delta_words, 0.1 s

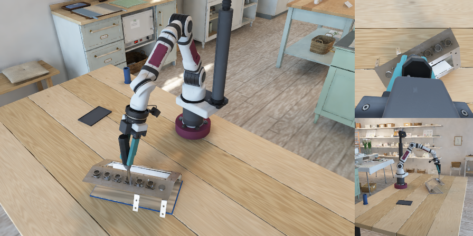R -161 622 637, -26 94 -23, -66 0 75, 28. Camera 850, 0 59 81, 100 0 0

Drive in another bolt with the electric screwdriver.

R down 3 tipaway 0 close 28
